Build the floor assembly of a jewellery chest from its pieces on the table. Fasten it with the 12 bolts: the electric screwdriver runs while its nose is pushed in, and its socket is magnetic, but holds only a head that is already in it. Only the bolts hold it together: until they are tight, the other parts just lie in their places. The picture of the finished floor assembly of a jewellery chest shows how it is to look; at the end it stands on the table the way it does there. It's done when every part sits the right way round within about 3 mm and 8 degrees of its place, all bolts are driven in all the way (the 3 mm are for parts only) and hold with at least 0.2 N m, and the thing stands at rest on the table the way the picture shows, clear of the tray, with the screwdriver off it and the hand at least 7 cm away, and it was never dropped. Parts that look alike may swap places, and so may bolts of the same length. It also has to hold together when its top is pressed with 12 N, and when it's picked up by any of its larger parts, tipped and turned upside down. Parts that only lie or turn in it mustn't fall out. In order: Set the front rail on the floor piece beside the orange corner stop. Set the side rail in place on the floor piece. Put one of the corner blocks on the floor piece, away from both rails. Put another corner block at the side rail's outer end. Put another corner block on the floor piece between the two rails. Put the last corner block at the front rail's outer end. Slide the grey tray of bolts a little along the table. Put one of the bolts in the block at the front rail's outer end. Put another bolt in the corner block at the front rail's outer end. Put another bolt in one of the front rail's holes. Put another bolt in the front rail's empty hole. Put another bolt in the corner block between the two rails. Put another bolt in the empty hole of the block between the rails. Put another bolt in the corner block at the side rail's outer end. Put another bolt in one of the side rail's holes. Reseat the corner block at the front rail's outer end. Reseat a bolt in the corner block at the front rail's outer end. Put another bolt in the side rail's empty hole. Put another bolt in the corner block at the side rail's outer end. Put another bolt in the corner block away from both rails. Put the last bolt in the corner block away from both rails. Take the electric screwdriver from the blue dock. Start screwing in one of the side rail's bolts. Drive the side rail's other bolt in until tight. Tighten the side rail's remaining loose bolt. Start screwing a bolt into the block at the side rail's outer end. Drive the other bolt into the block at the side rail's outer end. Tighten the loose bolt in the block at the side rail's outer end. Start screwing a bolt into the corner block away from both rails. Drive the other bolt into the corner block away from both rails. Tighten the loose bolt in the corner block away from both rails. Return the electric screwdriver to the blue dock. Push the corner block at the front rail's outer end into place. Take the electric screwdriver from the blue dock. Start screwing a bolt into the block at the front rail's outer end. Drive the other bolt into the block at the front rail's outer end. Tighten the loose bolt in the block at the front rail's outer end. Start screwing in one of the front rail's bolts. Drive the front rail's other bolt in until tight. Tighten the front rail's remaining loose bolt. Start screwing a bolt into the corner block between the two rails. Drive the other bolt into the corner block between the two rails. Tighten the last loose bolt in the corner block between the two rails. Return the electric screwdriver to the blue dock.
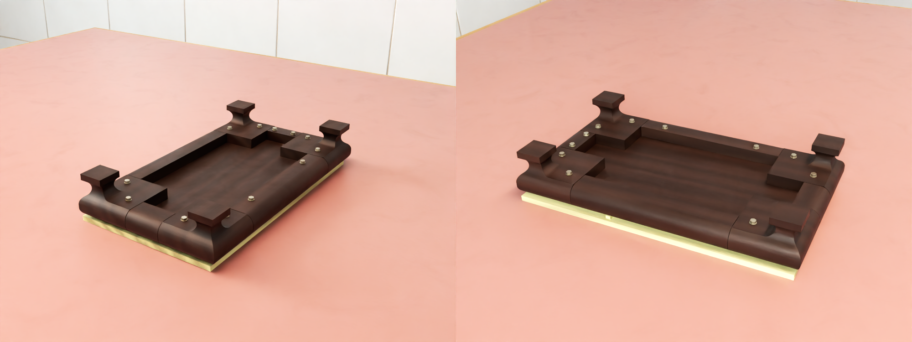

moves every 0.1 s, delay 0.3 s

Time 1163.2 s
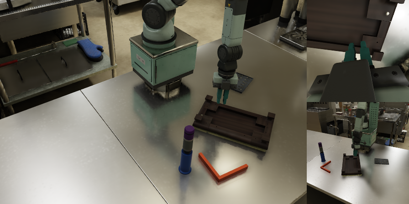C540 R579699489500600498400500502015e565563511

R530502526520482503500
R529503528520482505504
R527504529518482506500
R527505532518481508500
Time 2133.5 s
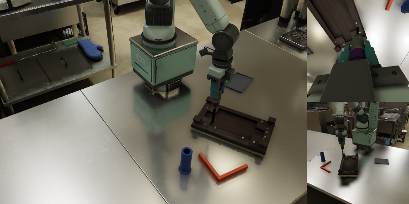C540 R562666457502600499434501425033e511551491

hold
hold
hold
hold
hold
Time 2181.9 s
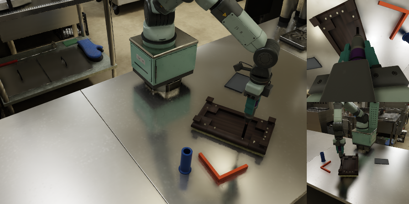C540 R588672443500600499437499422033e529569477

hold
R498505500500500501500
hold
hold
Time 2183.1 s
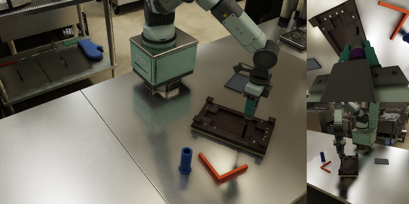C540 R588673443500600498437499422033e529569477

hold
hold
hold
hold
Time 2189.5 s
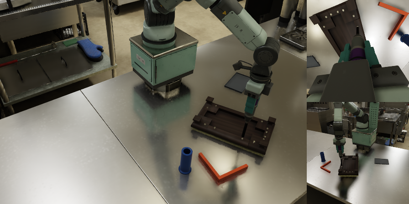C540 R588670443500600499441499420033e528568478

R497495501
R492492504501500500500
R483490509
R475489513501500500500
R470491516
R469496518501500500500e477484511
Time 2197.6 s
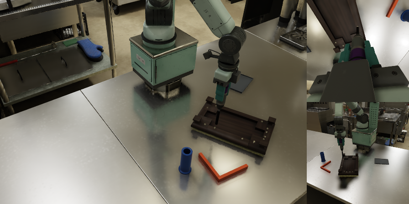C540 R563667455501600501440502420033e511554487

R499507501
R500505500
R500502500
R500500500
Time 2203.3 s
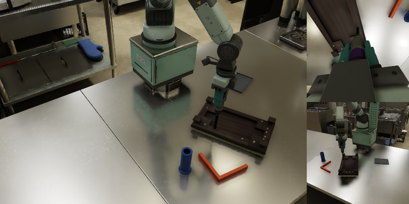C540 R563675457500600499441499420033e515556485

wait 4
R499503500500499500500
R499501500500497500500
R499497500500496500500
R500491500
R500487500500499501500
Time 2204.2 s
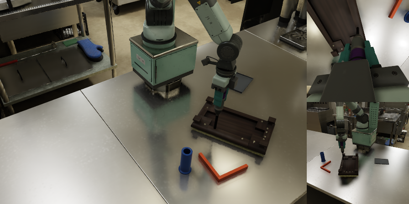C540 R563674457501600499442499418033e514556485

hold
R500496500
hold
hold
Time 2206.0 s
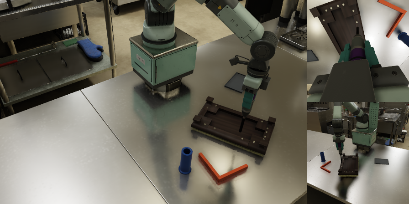C540 R591665441500600501444501417033e529569477

R507500496
hold
R500499500
hold
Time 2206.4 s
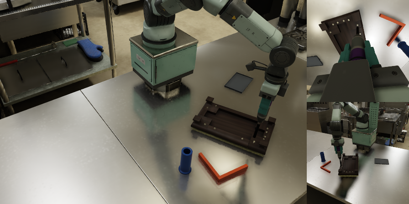C540 R598666436500600502444501417033e535575474

hold
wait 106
R500502500
R500505500
R500507500
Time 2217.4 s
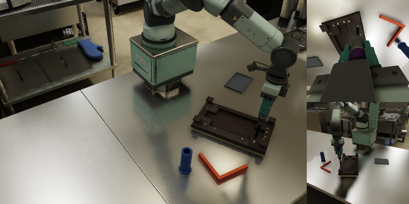C540 R598666436500600501444501417033e535575475

R499507500
R499506500
R500504500
hold
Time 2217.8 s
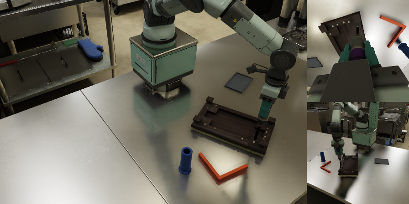C540 R598670436500600501444501417033e535576474

R501500501
R500500501499500500500
R500500501
R500500501
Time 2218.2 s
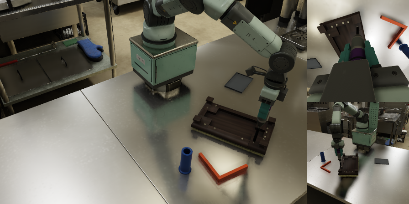C540 R598671436500600501444501417033e535577474

hold
hold
R500500501499500500500
hold
R500500501
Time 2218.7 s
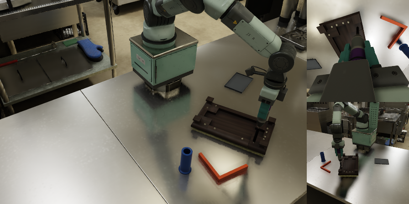C540 R598671437500600500444501417033e535576474

R500501501
R500502501
R499503501
R499505501
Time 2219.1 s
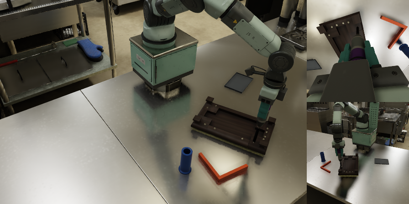C540 R598671437501600499444500417033e535576474

R499506501
R499506502500500501500
R499505501
hold
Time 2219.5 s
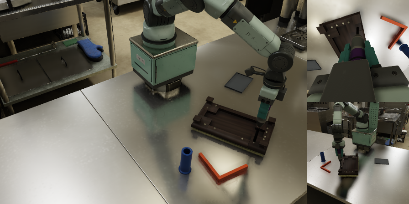C540 R598672437501600499444500417033e535576474

R499504500
hold
hold
hold
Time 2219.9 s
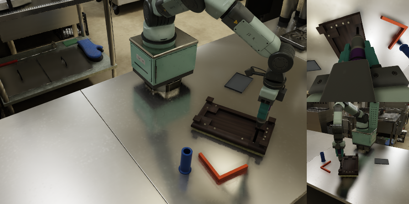C540 R598673438500600499444499417033e536576474

R499504500
hold
hold
hold
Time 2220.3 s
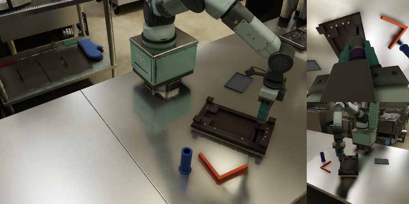C540 R598673438500600499444499417033e536576474

hold
R499504500
hold
hold
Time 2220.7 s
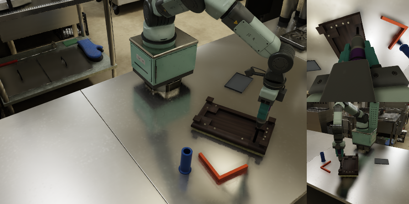C540 R598673438500600499444499417033e536576474

hold
hold
hold
R499503501500499500500
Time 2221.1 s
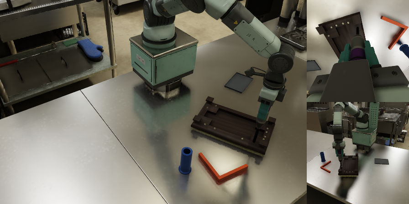C540 R598673438500600499444499417033e536576474

R499502500500497500500
R499497500500496500500
R499490499
R500487499
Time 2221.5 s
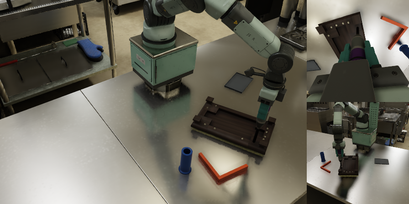C540 R598673438500600499446499416033e536576474

R501489499
hold
hold
hold
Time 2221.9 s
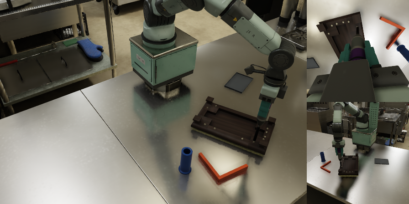C540 R598669437500600499448499415033e535574475

hold
R502497500
R505494501501500500500
R512492502
R520492503501500500500e511509499
R522494503501500500500
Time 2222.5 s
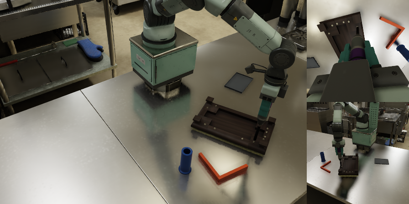C540 R599668437500600499448499415033e536575475

R518498503502500500500
R511501502
hold
hold
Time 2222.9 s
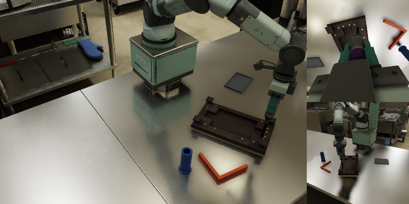C540 R607666439500600501448501415033e541579475

hold
hold
hold
hold
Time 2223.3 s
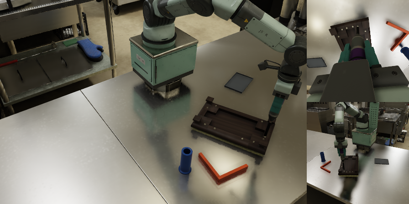C540 R609666439500600502448501415033e542579475

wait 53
R500500500
R500502500
R499505500
R499507500
R499508500
R500506501
R500503501
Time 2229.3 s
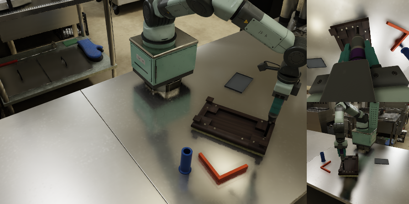C540 R608669439500600502448501415033e542580475

R500501501499500499500
hold
R500499500
hold
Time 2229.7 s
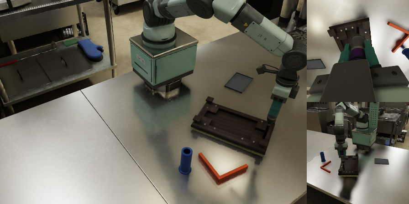C540 R608671440501600501448501415033e542581474

R500500501
R500500501499500501500
R500500501
R500500501499500500500
R500501501
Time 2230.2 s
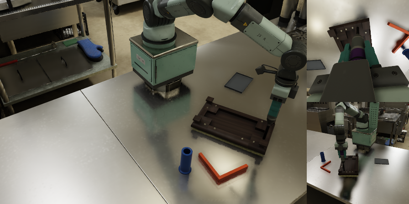C540 R608671440501600500448501415033e542580475

hold
R500503501
R499504501
R499505501500500500500
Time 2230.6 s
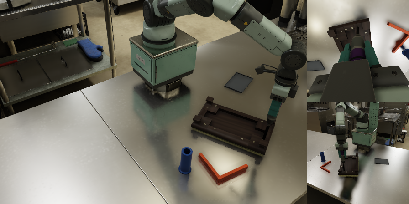C540 R608671440501600499448500415033e542580475

R499506501
R499506501
R499505501
R500504500
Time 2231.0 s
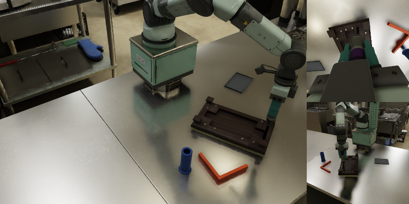C540 R608672440501600499448499415033e542579475

hold
hold
R499504501
hold
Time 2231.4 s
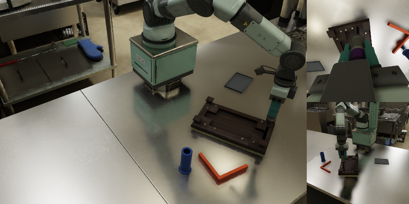C540 R608673440501600499448499415033e542580475

hold
R500504501
hold
hold
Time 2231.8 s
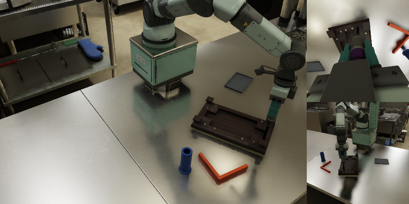C540 R608673440501600499448499415033e542580475

hold
hold
hold
hold
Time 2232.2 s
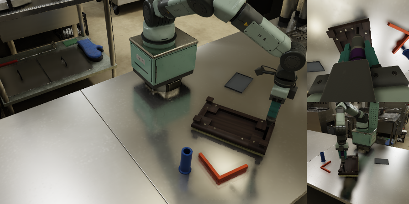C540 R608673440501600499448499415033e542580475

hold
hold
R500504501
hold
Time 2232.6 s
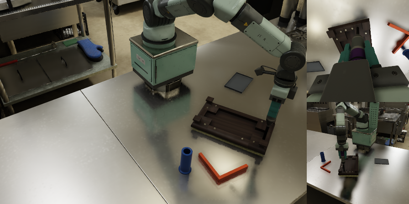C540 R608673440501600499448499415033e542580475

R499505501
R499505501
hold
hold
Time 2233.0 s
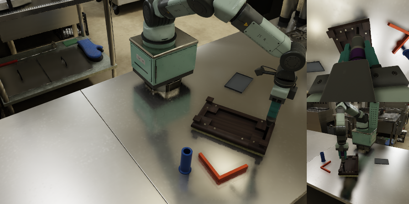C540 R608673440501600499448499415033e542580475

hold
hold
R500505501
hold
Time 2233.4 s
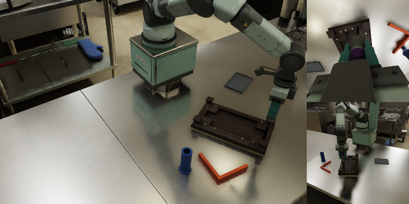C540 R608674440501600499448499415033e542580475

hold
hold
hold
hold
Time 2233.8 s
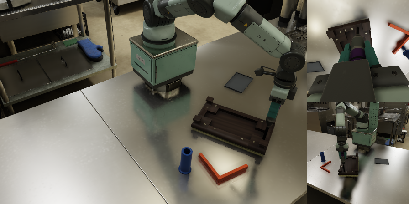C540 R608674440501600499448499415033e543580475

hold
R499504501
hold
hold
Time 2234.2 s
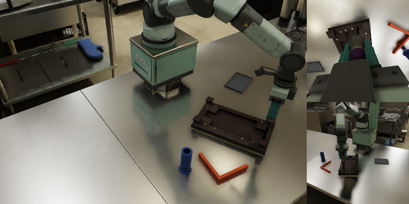C540 R608674440501600499448499415033e543580475

R500504501
hold
hold
hold
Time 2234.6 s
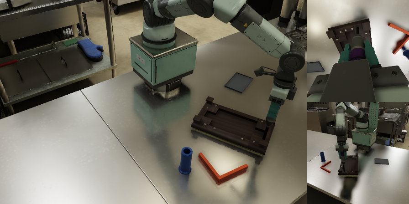C540 R608674440501600499448499415033e543580475

R499504501
hold
hold
R500504501
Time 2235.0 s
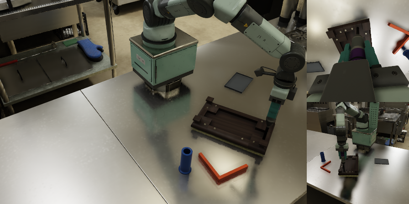C540 R608674440501600499448499415033e543580475

hold
hold
R499504501
hold
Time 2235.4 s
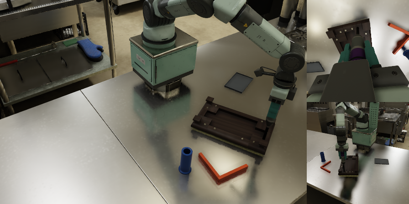C540 R608674440501600499448499415033e543581475

hold
R500504501
hold
hold
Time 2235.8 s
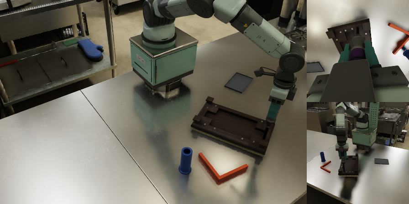C540 R608674440501600499448499415033e542580475

hold
R499505501
hold
hold
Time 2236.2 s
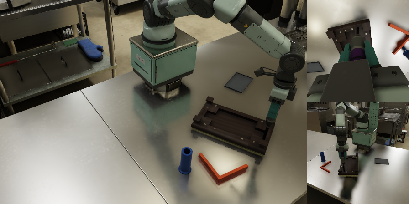C540 R608674440501600499448499415033e543581475

hold
hold
hold
hold
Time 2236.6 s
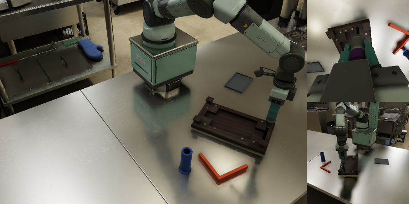C540 R608675440501600499448499415033e543581475

hold
hold
R500503501500499500500
R500501501500496500500
